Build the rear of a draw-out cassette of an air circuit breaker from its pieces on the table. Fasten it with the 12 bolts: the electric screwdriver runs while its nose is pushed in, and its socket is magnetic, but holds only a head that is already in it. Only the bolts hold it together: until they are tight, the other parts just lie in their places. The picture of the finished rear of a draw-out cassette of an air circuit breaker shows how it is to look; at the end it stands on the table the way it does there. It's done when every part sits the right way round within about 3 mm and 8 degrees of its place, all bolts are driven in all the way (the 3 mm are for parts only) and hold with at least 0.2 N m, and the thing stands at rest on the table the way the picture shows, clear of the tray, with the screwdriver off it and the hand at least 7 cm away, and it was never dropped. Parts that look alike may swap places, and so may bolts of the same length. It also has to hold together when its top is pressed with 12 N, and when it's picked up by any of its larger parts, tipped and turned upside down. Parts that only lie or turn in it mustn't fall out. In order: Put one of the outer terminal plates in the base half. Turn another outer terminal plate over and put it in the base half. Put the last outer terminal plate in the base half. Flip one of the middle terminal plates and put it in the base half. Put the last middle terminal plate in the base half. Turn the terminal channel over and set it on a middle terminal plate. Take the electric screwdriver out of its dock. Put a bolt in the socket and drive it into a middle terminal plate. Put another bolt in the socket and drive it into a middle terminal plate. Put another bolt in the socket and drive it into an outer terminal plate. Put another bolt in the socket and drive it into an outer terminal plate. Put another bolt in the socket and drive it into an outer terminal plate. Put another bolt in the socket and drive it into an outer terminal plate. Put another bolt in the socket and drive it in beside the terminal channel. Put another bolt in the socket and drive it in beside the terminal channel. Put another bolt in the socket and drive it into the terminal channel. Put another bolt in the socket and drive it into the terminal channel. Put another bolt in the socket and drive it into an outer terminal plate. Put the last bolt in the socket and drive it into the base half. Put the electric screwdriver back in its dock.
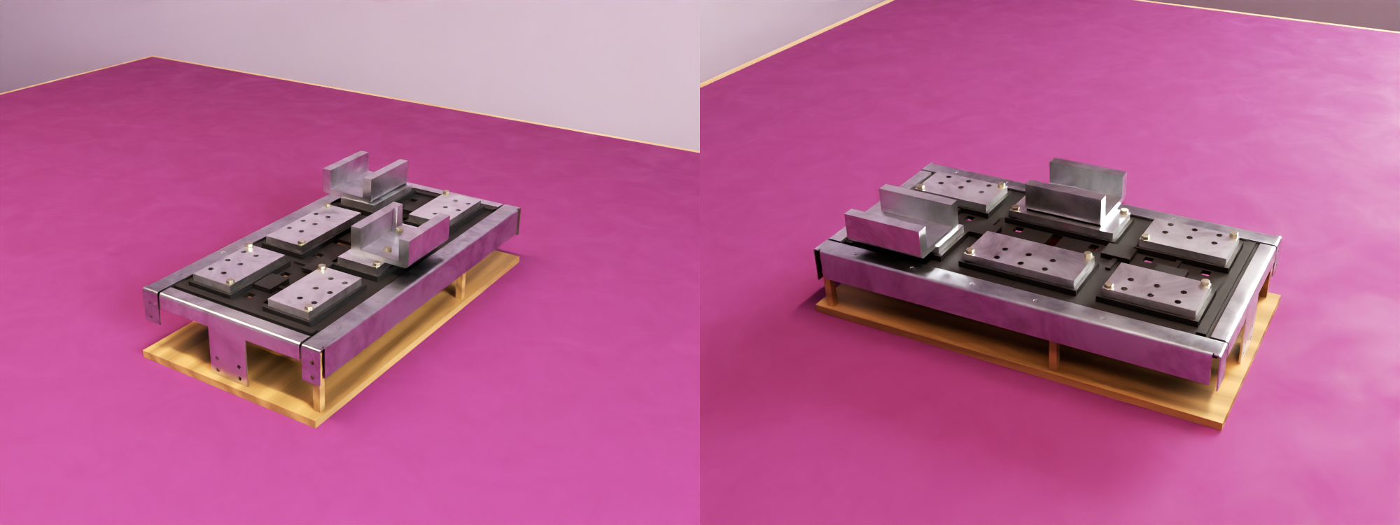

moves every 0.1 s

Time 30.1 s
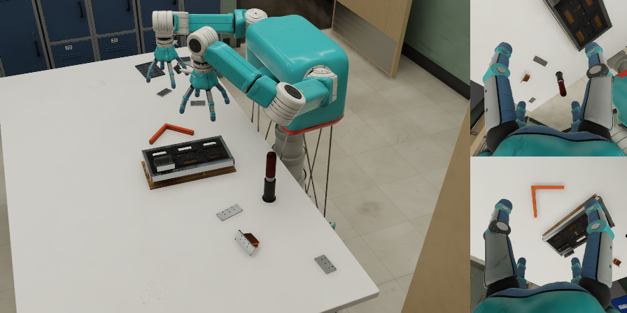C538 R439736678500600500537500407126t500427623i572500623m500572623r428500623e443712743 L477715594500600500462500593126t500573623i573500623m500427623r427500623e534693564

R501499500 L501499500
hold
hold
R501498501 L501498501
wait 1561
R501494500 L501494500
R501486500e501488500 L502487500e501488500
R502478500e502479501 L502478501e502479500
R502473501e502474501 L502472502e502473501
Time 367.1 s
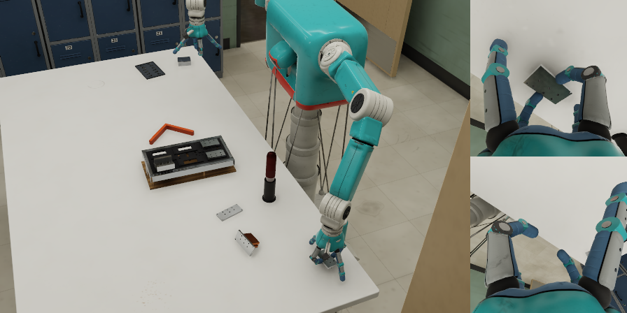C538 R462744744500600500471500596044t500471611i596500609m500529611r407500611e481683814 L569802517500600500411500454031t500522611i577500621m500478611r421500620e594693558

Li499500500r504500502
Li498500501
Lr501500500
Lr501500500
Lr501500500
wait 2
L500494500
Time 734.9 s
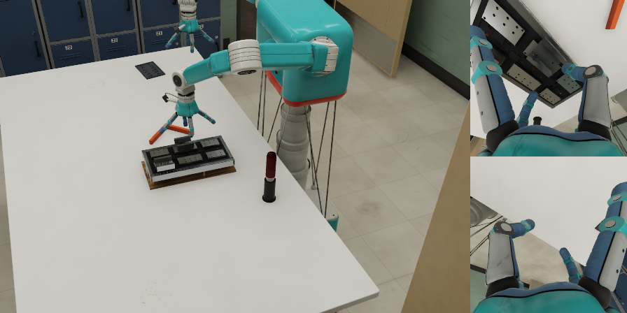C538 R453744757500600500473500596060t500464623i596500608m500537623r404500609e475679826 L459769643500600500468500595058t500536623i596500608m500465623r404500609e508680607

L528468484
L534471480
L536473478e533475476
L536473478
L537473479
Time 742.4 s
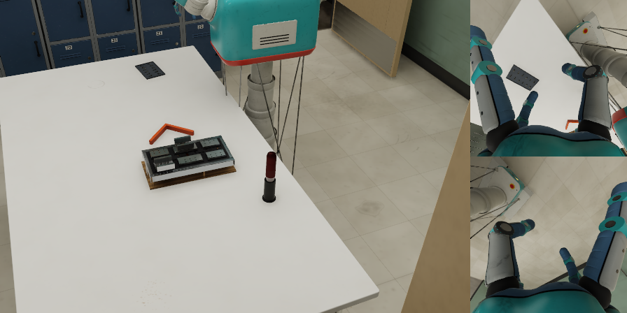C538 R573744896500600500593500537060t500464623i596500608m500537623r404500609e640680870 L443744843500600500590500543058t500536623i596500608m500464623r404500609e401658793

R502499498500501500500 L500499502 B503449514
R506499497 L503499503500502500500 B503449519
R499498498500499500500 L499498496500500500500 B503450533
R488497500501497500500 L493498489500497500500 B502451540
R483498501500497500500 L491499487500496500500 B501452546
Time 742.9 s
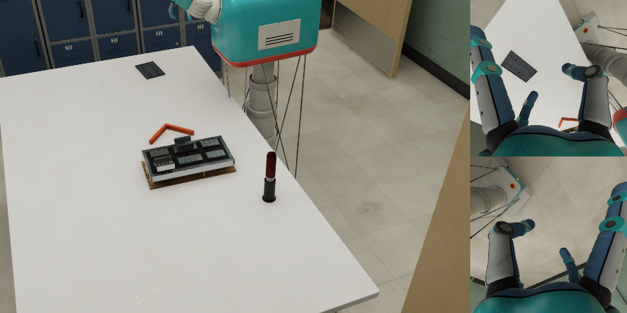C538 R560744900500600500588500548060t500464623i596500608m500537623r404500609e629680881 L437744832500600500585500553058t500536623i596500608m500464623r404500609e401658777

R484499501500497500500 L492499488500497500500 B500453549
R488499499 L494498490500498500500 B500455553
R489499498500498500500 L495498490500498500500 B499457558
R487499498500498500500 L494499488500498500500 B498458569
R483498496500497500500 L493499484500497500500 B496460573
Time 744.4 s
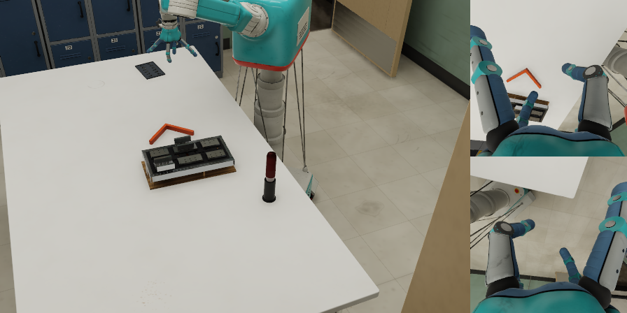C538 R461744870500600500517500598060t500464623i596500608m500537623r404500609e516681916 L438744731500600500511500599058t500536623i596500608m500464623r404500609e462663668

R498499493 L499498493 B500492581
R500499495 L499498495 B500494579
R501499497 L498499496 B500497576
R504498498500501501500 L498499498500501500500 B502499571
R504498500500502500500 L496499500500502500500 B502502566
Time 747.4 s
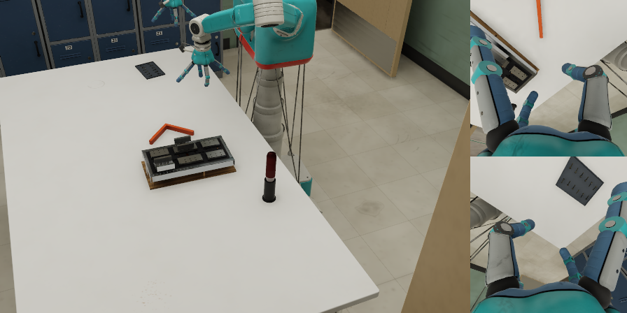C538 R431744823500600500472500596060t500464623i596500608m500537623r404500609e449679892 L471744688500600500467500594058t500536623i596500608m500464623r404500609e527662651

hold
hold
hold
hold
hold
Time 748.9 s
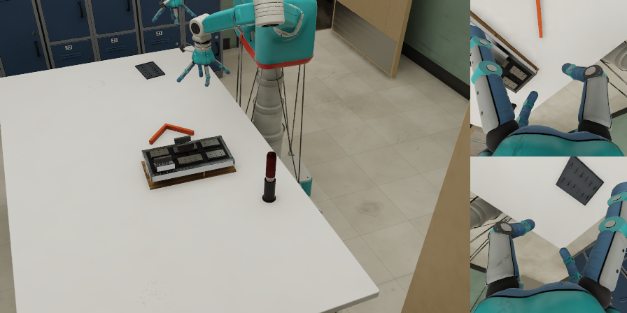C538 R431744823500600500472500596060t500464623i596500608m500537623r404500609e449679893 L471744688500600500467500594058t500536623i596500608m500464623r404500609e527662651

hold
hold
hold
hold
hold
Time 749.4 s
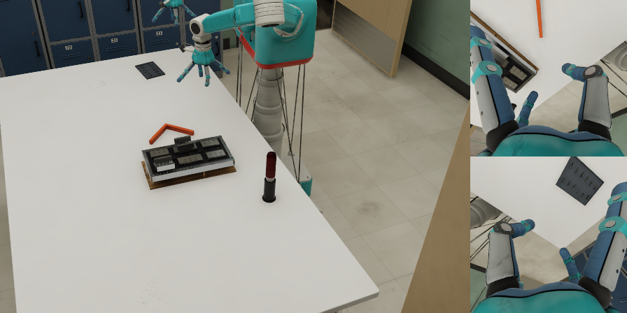C538 R431744823500600500472500596060t500464623i596500608m500537623r404500609e449679892 L471744688500600500467500594058t500536623i596500608m500464623r404500609e527662651

hold
hold
hold
hold
hold
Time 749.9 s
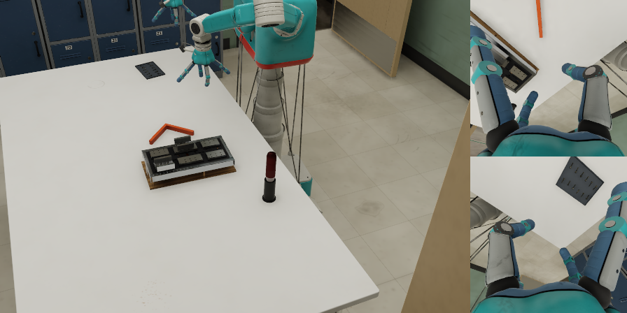C538 R431744823500600500472500596060t500464623i596500608m500537623r404500609e449679892 L471744688500600500467500594058t500536623i596500608m500464623r404500609e527662651

hold
Lt500502501m500498501
Lt500509503i495500504m500491503r505500504
Lt500519503i487500509m500479503r513500509
Lt500528501i480500513m500470501r520500513
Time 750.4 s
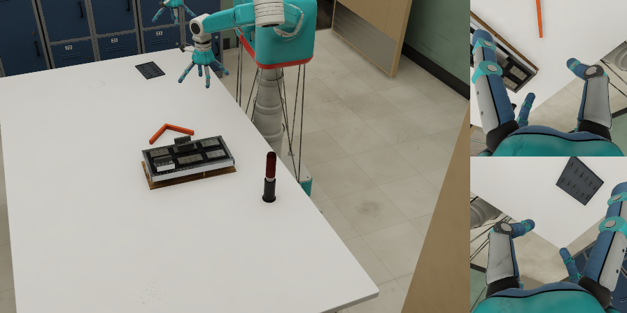C538 R431744823500600500472500596060t500464623i596500608m500537623r404500609e449679892 L471744688500600500467500594084t500549626i589500614m500451626r411500614e527662651

Lt500525499i481500511m500472498r519500511
Lt500516498
Lt500510497m500491497
hold
Lt500503499
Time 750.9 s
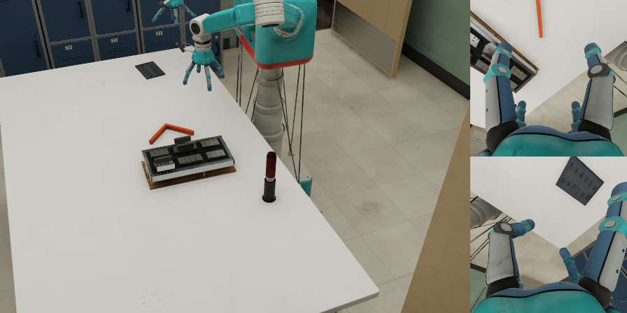C538 R431744823500600500472500596060t500464623i596500608m500537623r404500609e449679892 L471744688500600500467500594126t500572623i573500623m500428623r427500623e527662651

hold
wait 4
Lt500499500m500501500r501500500
L503498497
L506498493500499500500t500498500i498500500m500502500r502500500
L511498485500498500500t500497501i494500502m500506502r505500502
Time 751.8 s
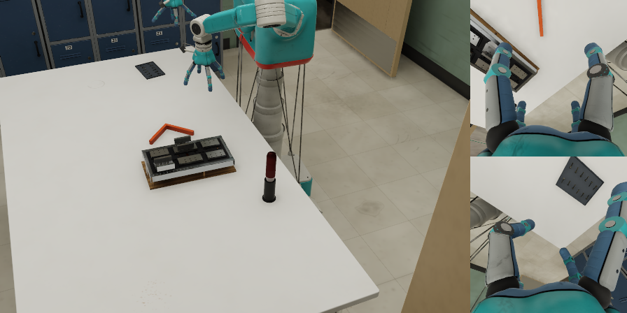C538 R431744823500600500472500596060t500464623i596500608m500537623r404500609e449679892 L472744686500600500466500594126t500572623i572500623m500429623r429500623e529662650

L516499477500497500500t500491503i486500504m500514504r514500504
L521499469500496500500t500482504i473500505m500528505r527500505
L524499463500495500500t500474504i461500502m500539502r539500502
L526500460500494500500t500475500i462500497m500538497r538500497
L525500459500494500500t500475496i463500490m500536490r536500490
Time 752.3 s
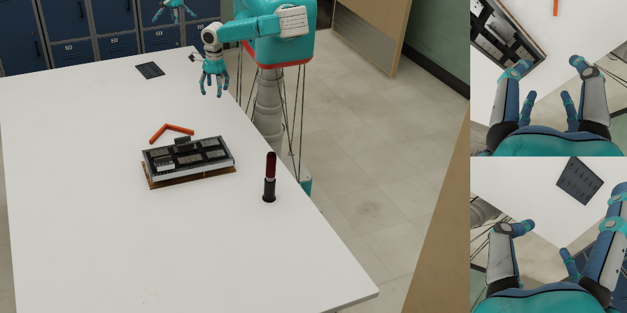C538 R431744823500600500472500596060t500464623i596500608m500537623r404500609e449679893 L483744669500600500458500591066t500545628i534500628m500466627r466500627e548669644

L525500460500494500500t500511496i515500495m500484496r485500496
L526500460499494500500t500512497i521500499m500478499r479500499
L526499460499494500500t500514498i529500501m500471501r471500501
L526498461500495500500i510500499m500490499r490500499
L526498460500495500500t500503499i510500499m500490499r490500499
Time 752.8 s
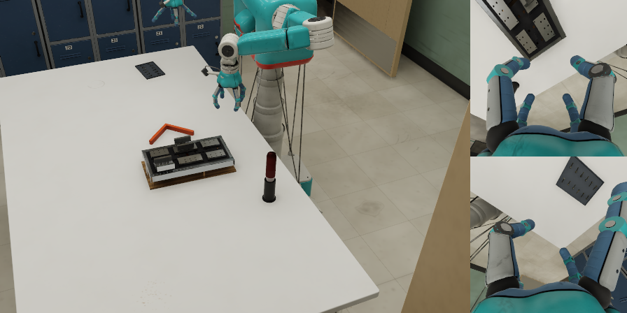C538 R431744823500600500472500596060t500464623i596500608m500537623r404500609e449679893 L497745647499600500449499586084t500551623i546500624m500453624r453500624e568678644

L526499459500494499500t500504500i504500499m500496499r496500499
L525499459499494499500t500505500i509500500m500491500r491500500
L525499460499494500500t500499500i502500500m500498500r498500500
L525499461500494500500t500499500i503500500m500497500r497500500
L525499461500494500500t500497500i499500500m500501500r501500500e511507503
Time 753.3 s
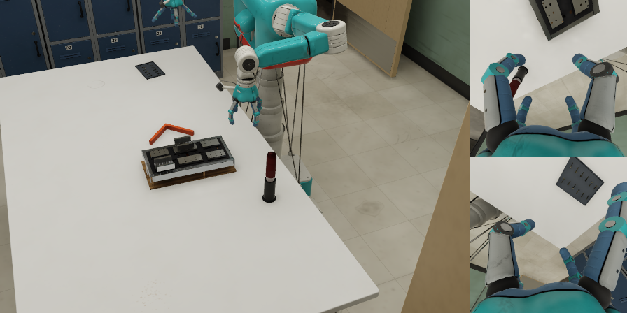C538 R431744823500600500472500596060t500464623i596500608m500537623r404500609e449679893 L510745624500600500439500580093t500553623i553500623m500447623r447500623e579682646

L525499461499495500500i499500500m500502500r502500500
L525500462499495500500t500498500m500502500
L525500461500494500500t500495500i493500500m500507500r507500500
L525499459500494500500t500484499i477500498m500523498r523500498
L523499462500495500500t500475496i464500493m500535493r535500493
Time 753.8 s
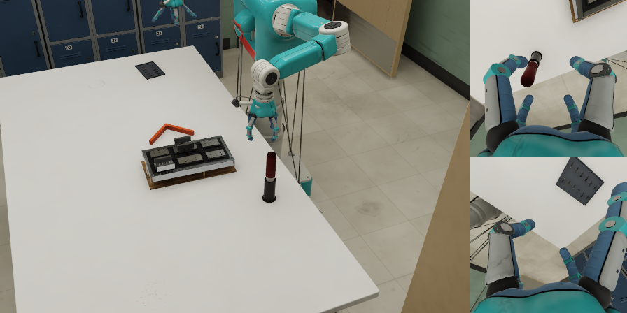C538 R431744823500600500472500596060t500464623i596500608m500537623r404500609e449679893 L524746602500600500431499573078t500546623i545500623m500455623r455500623e580683647

L520499468499496500500t500469491i458500485m500541485r541500485
L514499477499497499500t500509501i513500502m500487502r486500502
L509499485499498500500i527500505
L505499492500499500500t500522504m500470507r470500507
hold
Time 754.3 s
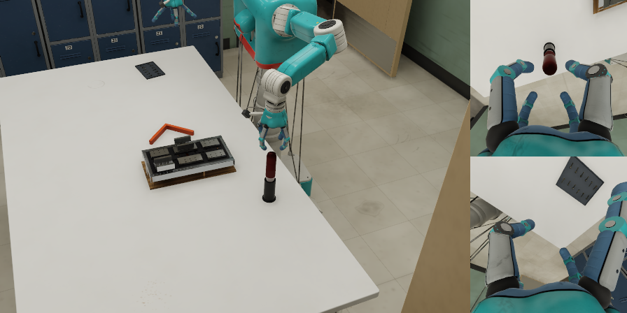C538 R431744823500600500472500596060t500464623i596500608m500537623r404500609e449679893 L530746591500600500428500569072t500544623i541500623m500459624r458500624e577681645

hold
Li502500500
hold
hold
hold
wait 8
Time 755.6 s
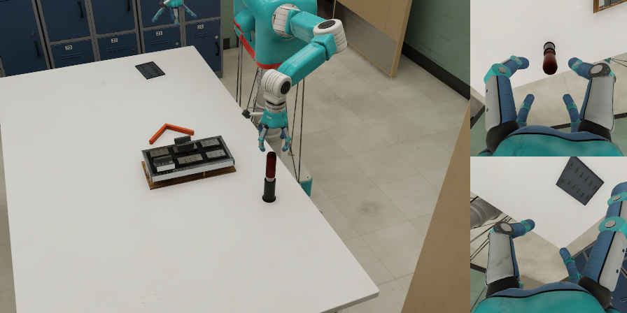C538 R431744823500600500472500596060t500464623i596500608m500537623r404500609e449679892 L531746591500600500428500569080t500547623i547500623m500454623r454500623e577681645

hold
hold
hold
hold
hold
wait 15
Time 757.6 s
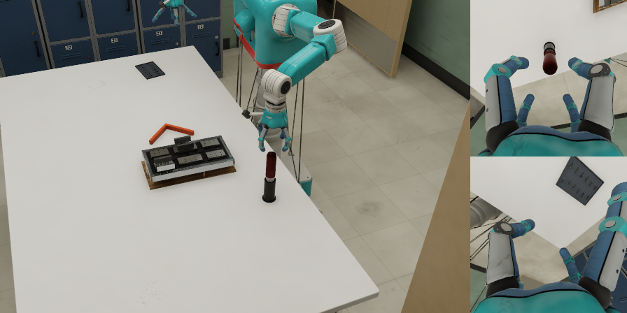C538 R431744823500600500472500596060t500464623i596500608m500537623r404500609e449679892 L531746591500600500428500569080t500547623i547500623m500454623r454500623e577681645

hold
hold
hold
hold
hold
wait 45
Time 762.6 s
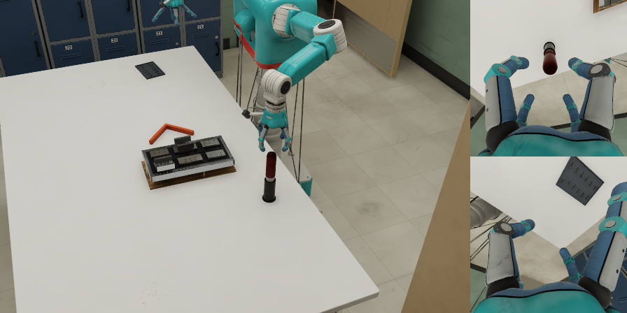C538 R431744823500600500472500596060t500464623i596500608m500537623r404500609e449679892 L531746591500600500428500569080t500547623i547500623m500454623r454500623e577681645

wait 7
Lt500499500i498500500m500502500r502500500
L501501501t500494499i491500499m500509499r509500499
L501505501t500486498i481500497m500519497r519500497
L501511502t500475494i466500490m500534490r534500490
L500515502t500476494i469500490m500531489r531500489
L500520502t500506502i509500503m500490503r490500503
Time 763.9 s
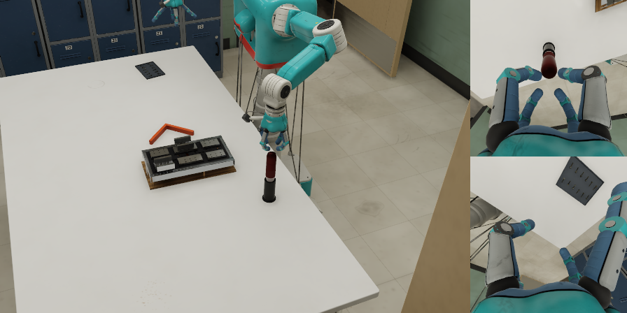C538 R431744823500600500472500596060t500464623i596500608m500537623r404500609e449679893 L531751591500600500428500569027t500524618i518500616m500483616r483500616e576681645

L500523502t500513505i520500507m500480507r480500507
L500524501i521500507
L501524499i508500502m500492502r492500502
L501525499r498500500
L501524500t500499500i499500500m500501500
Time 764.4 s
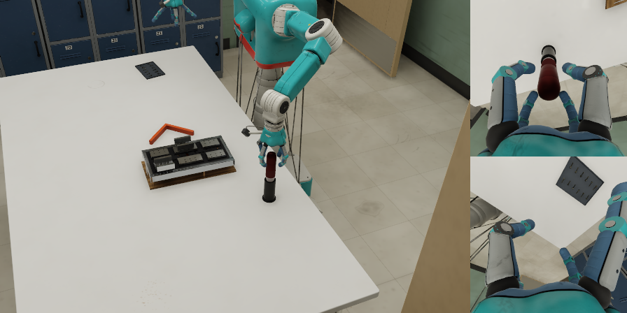C538 R431744823500600500472500596060t500464623i596500608m500537623r404500609e449679893 L531765591500600500428500569059t500536623i536500623m500464623r464500623e570681643

L501520501m500501500r501500500
L501516500t500498500i498500500m500503500r502500500e493504497
L500510500t500499500i499500500m500501500r501500500
L500505500
L499500500
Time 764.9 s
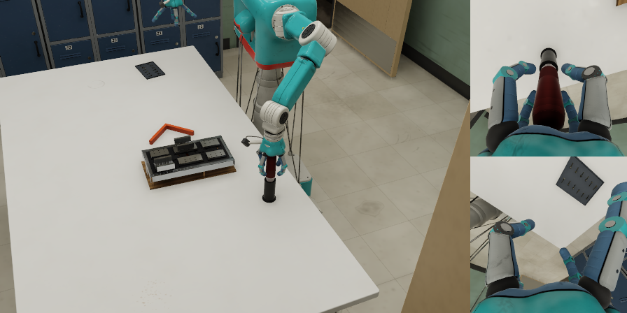C538 R431744823500600500472500596060t500464623i596500608m500537623r404500609e449679893 L530774591500600500428500569055t500535623i534500623m500466623r466500623e566682642

hold
L501499500
hold
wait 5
L500500501
L501501500
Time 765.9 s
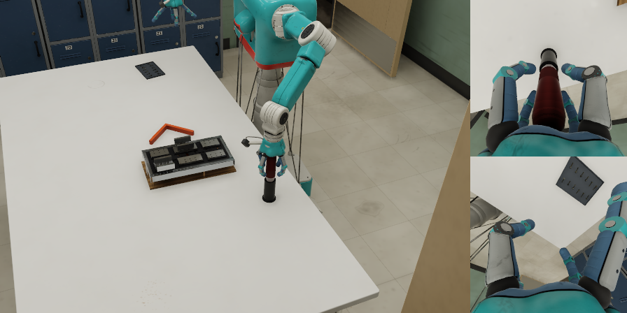C538 R431744823500600500472500596060t500464623i596500608m500537623r404500609e449679893 L531774591500600500428500569055t500535623i534500623m500466623r466500623e566682642

L501502500
L501503500
L501503500
L501503500
L500503500
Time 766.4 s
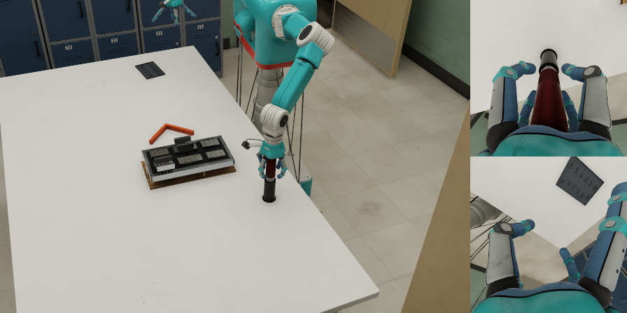C538 R431744823500600500472500596060t500464623i596500608m500537623r404500609e449679893 L531776591500600500428500569055t500535623i534500623m500466623r466500623e564683641

L500503501
L501499500
L501498500
hold
hold
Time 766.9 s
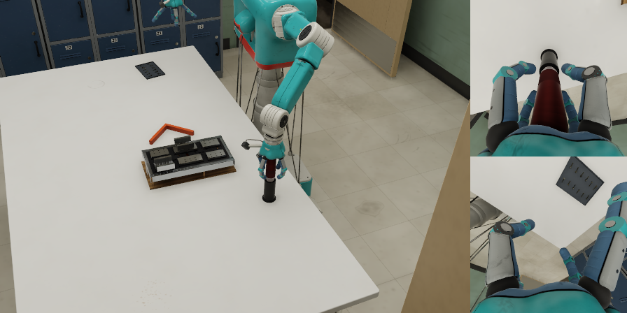C538 R431744823500600500472500596060t500464623i596500608m500537623r404500609e449679893 L531776591500600500428500569055t500535623i534500623m500466623r466500623e564683641

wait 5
Lt500495500i495500500m500505500r505500500
hold
Lt500495500i495500500m500505500r505500500
Lt500495500i495500500m500505500r505500500
Lt500495500i495500500m500505500r505500500
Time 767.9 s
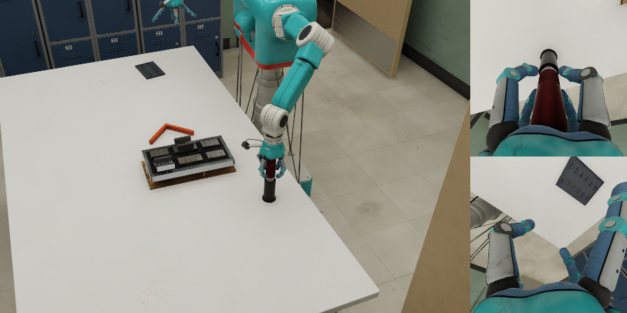C538 R431744823500600500472500596060t500464623i596500608m500537623r404500609e449679893 L531777591500600500428500569044t500529623i529500623m500471623r471500623e564683641

Lt500495500i495500500m500505500r505500500
Lt500495500i495500500m500505500r505500500
Lt500495500i495500500m500505500r505500500
Lt500499500i495500500m500505500r505500500
Li494500500m500506500r505500500
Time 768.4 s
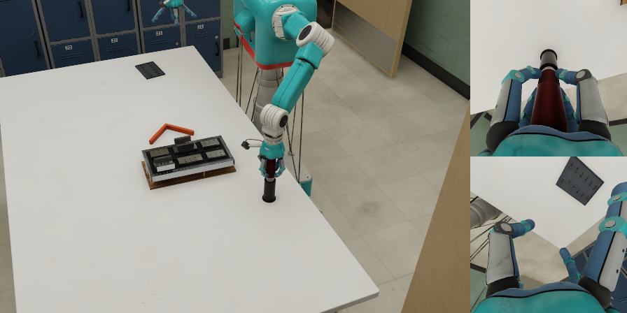C538 R431744823500600500472500596060t500464623i596500608m500537623r404500609e449679893 L530776591500600500428500569032t500523624i523500624m500478623r478500623e564683641

Li500500499m500506500r505500500
Lt500491497i489500496m500510496r510500496
Lt500479490i473500485m500525485r526500485
Lt500470481i460500471m500537470r537500471
Lt500469479i459500467m500539467r539500468
Lm500538468
hold
Lt500470480r537500470
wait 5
L500497500
L500495500i460501467
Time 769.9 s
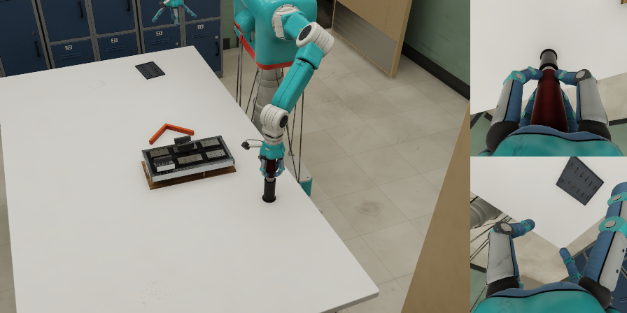C538 R431744823500600500472500596060t500464623i596500608m500537623r404500609e449679893 L531777591500600500428500569026t500522623i521500623m500482623r481500622e564683641

L500489500i460501467r537501469
L501483500i460501467r537501469
L501475501i460501468m501538469r537501470
L500469501i460501468m501538469r537501470
L500464500i460501468m501538469r537501470
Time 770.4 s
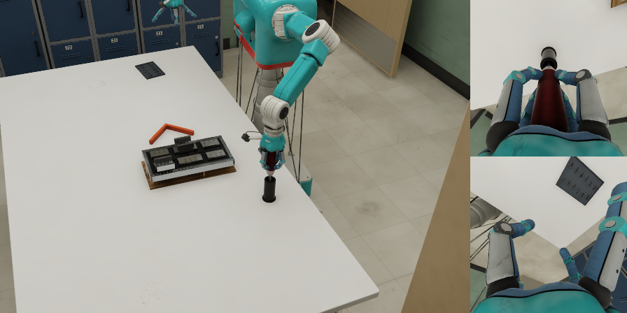C538 R431744823500600500472500596060t500464623i596500608m500537623r404500609e449679893 L530767591500600500428500569026t500522623i521500623m500482623r481500622e570681643

L501461499i460501468m501538469r537501470
L501462500i460501467m501538468r537501470
L501466501i460501467m501538468r537501470
L500474501i460501467m501538468r537501470
L500483500i460501468m501538469r537501470
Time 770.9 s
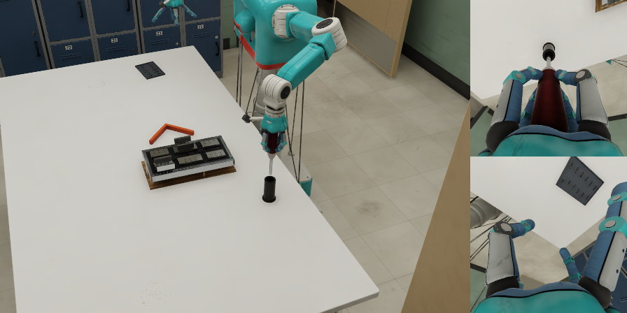C538 R431744823500600500472500596060t500464623i596500608m500537623r404500609e449679893 L531750591500600500428500569026t500522623i521500623m500482623r481500622e576680646

L500490500i460501467m501538468r537501470
Li460501467m501538468r537501470
Li460501467m501538468r537502470
Li460502467m501538468r537502470
Li460502467m501538468r537502470
Li460502467m501538468r537502470
Li460502467m501538468r537502470
Li460502467m501538468r537502470
Li460502467m502538468r537502470
Li460502467m502538468r537502470
Li460502467m502538468r537502470
Li460502467m502538468r537502470
Li460502467m502538468r537502470
Li460502467m502538468r537502470
Li460502467m502538468r537502470
Li460502467m502538468r537502470
Li459502467m502537468r537502470
Li459502467m502537468r537502470
Li459502467m502537469r537502470
Li459502467m502537469r537502470
Li459502467m502537469r537502470
Li459502467m502537469r537502470
Li459502467m502537469r537502470
Li459502467m502537469r537503470
Li459502466m502537469r537503470
Li459502466m502537469r537503470
Li459502466m502537469r537503470
Li459502466m502537469r537503470
Li459503466m502537469r537503470
Li459503466m502537469r537503470
Li459503466m502537469r537503471
Li459503466m502537469r537503471
Li459503466m502537469r537503471
Li459503466m502537469r537503471
Li459503466m502537470r537503471
Li459503466m502537470r537503471
Li459503466m502537470r537503471
Li459503466m502537470r537503471
Li459503466m502537470r537503471
Li459503466m502537470r537503471
Li459503466m503537470r536503471
Li459503466m503537470r536503471
Li459503466m503537470r536503471
Li459503466m503537470r536503471
Li459503466m503537470r536503471
Li459503466m503537470r536503471
Li459503466m503537470r536503471
Li459503465m503537470r536503471
Li459503465m503536470r536503471
Li459503466m503536470r536503472
Li459503466m503536470r536503471
Li459503466m503536470r536503471
Li459503466m503536470r536504471
Li459503466m503536470r536504472
Li459503466m503536470r536504472
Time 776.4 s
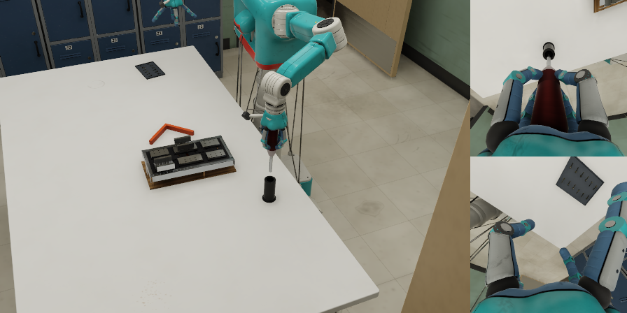C538 R431744823500600500472500596060t500464623i596500608m500537623r404500609e449679893 L531748591500600500428500569026t500522623i521500623m500482623r481500622e576680646

Li459503466m503536470r536504472
Lt501470480i459503466m503536471r536504472
Lt501470480i459503466m503536471r536504472
Lt501470480i459503466m503536471r536504472
Lt501470480i459503466m503536471r536504472
Lt501470480i459503466m503536471r536504472
Lt501470480i459503466m503536471r536504472
Lt501470480i459503466m503536471r536504472
Lt501470480i459503466m503536471r536504472
Lt501470480i459503466m503536471r536504472
Lt501470480i459504466m503536471r536504472
Lt501470480i459504466m503536471r536504472
Lt501470480i459504466m503536471r536504472
Lt501470480i459504466m503536471r536504472
Lt501470480i459504466m503536471r536504472
Lt501470480i459504466m503536471r536504472
Lt501470480i459504466m503536471r536504472
Rt500496502m500504501 Lt501470480i459504466m503536471r536504472
Rt500486504m500514503 Li459504466m503536472r536504473
Rt500477503m500527502 Li459504466m503536472r536504473
Rt500470499m500531499 Li459504466m503536472r536504473
Rt500478497m500523497 Li459504466m503536472r536504473
Rt500486497 Li459504466m504536472r535504473
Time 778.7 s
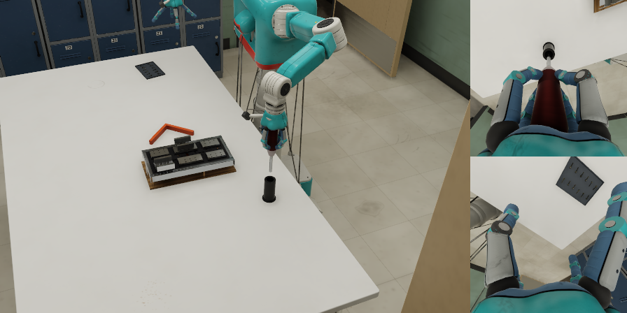C538 R431744823500600500472500596122t500432625i596500608m500568625r404500609e449679893 L531748591500600500428500569026t500522623i521500623m500482623r481500622e576680646

Li459504466m504536472r535504473
Rt500498499m500502499 Li459504466m504536472r535504473
Li459504466m504536472r535504473
Li459504466m504536472r535505473
Li459504466m504536472r535505473
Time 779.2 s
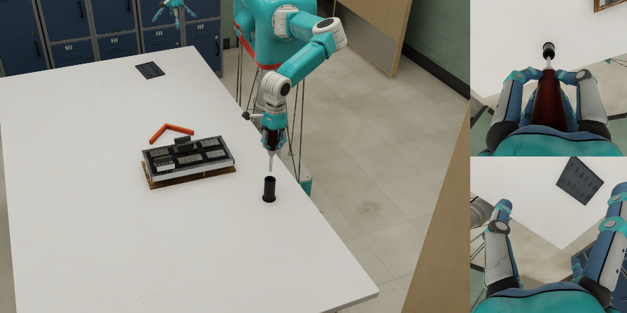C538 R431744823500600500472500596126t500427623i596500608m500572623r404500609e449679893 L531748591500600500428500569026t500522623i521500623m500482623r481500622e576680646

Li459504466m504535472r535505473
Li459504466m504535472r535505473
Li459504466m504535472r535505473
R500499500t500503500m500498500 Li459504466m504535472r535505473
R498502500t500505502i499500501m500493503 Lt501470480i459504465m504535472r535505473
R495505500500499500500t500512503i496500503m500482504r502500502 Lt501470480i459504465m504535472r535505473
R490511500500497500500t500523504i495500504m500466504r504500503 Lt501470480i459504466m504535472r535505473
R485518500500496500500t500527502i495500504m500459500r507500505 Lt501470480i459504466m504535472r535505473
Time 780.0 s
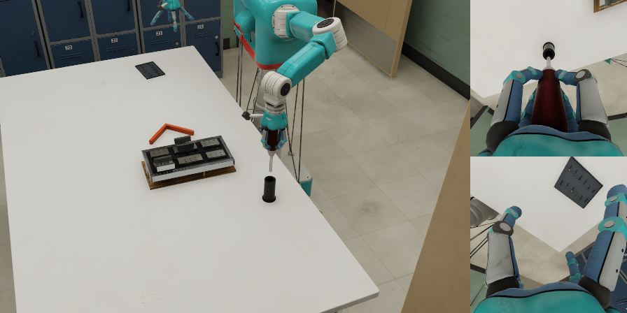C538 R428749823500600500470500595090t500445627i592500611m500549628r407500611e448681892 L531748591500600500428500569026t500522623i521500623m500482623r481500622e576680646

R480524499500496500500t500528498i495500504m500458493r506500504 Lt501470480i459504466m504535472r535505473
R478528498500495500500t500522495i495500504m500469490r505500504 Lt501470480i459504465m504535472r535505473
R476529498500494501500t500523490i494500504m500476485r506500504 Lt501470480i459504465m504535472r535505473
R475529499500494501500t500522488i495500503m500481484 Lt501470480i459504466m504535472r535505473
R475529499500494500500t500511492i499500500m500494491r501500500 Lt501470480i459504466m504535472r535505473
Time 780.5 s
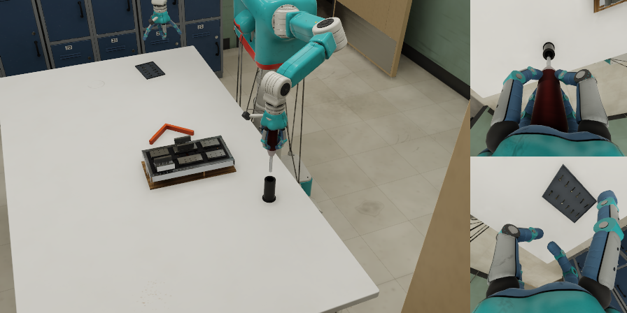C538 R415765822500600500460500592008t500483616i585500617m500505610r416500617e443690886 L531748591500600500428500569026t500522623i521500623m500482623r481500622e576680646

R475529500500495500500t500501495i506500496m500507498r493500495 Lt501470480i459504465m504535472r535505473
R475529500499495501500t500493497i508500494m500518502r489500492 Lt501470480i459504465m504535472r535505473
R475528499499494501500t500487500i510500493m500510502r490500493 Lt501470481i459504466m504535473r535505474
R478525499500495501500t500492498r494500495e493514485 Lt501470481i459504466m504535473r535505474
R482521499500496501500t500504498m500497500 Lt501470481i459504466m504535473r535505474e499497500
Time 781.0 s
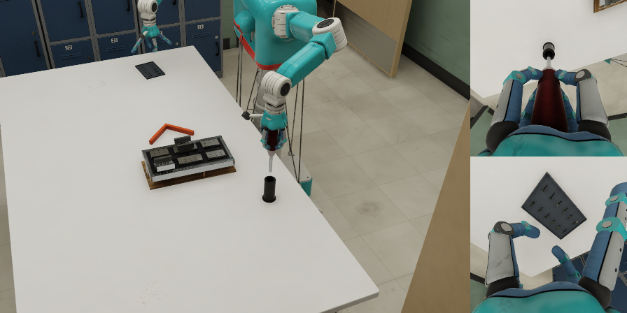C538 R401781821500600500451500587029t500474612i596500609m500516611r405500609e438700879 L530748591500600500428500569026t500522623i521500623m500482623r481500622e576680646

R487514498500497501500t500505498m500497500 Lt501470480i459504465m504535472r535505473
R492509499500498500500t500506499 Lt501470480i459504465m504535472r535505473
R497504499t500506500 Lt501470481i459505466m504535473r535505474
Rt500505500 Lt501470481i459505466m504535473r535505474
Rt500504500 Lt501470481i459505466m504535473r535505474
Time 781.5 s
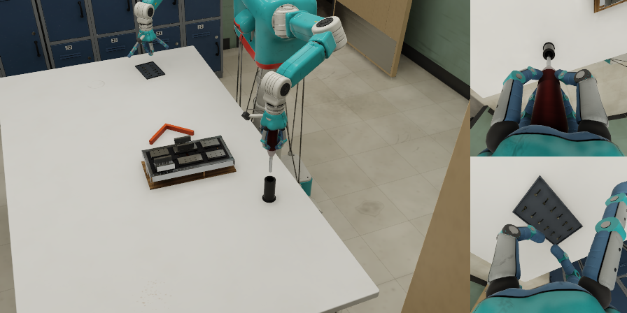C538 R398785821500600500449500586016t500484611i597500608m500514611r404500608e437703875 L530748591500600500428500569026t500522623i521500623m500482623r481500622e576679646

Rt500500499m500497499 Lt501470481i459505466m504535473r535505474
Rt500503497i498500502m500492496r503500502 Lt501470481i459505466m504535473r535505474
Rt500507495i495500504m500488492r505500504 Lt501470481i459505466m504535473r535505474
Rt500508495i493500505m500489492r505500504 Lt501470480i459505465m504535473r535505474
Rt500500503i502500498m500506504r497500498 Lt501470480i459505465m504535473r535506474
Rr497500498 Lt501470481i459505466m504535473r535506474
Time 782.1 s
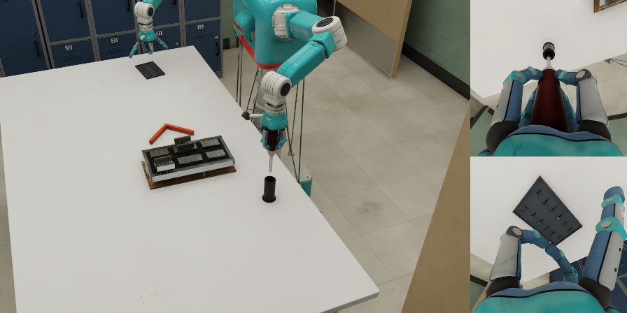C538 R398785821500600500449500586000t500491607i591500612m500504605r407500611e437703875 L530748591500600500428500569026t500522623i521500623m500482623r481500622e576679646

Rt500496504i505500496r496500497 Lt501470481i459505466m504535473r535506474
Rr499500499 Lt501470480i459505465m505535473r534506474
Lt501470480i459505465m505535473r534506474
Rm500501500 Lt501470480i459505465m505535473r534506474
Lt501470480i459505465m505534473r534506474
Lt501470480i459505465m505534473r534506474
Lt501470480i459505465m505534473r534506474
Lt501470480i459505465m505534473r534506474
Lt501470480i459505465m505534473r534506474
Lt501470480i459505465m505534473r534506474
Lt501470481i459505466m505534474r534506475
Lt501470481i459505466m505534474r534506475
Lt501470480i459505465m505534473r534506474
Lt501470480i459505465m505534473r534506474
Lt501470480i459505465m505534473r534506474
Lt501470481i459505466m505534474r534506475
Lt501470481i459505466m505534474r534506475
Lt501470481i459505466m505534474r534506475
Lt501470480i459505465m505534473r534506474
Lt501470480i459505465m505534473r534506474
Lt501470481i459505466m505534474r534506475
Lt501470481i459505466m505534474r534506475
Lt501470481i459505466m505534474r534506475
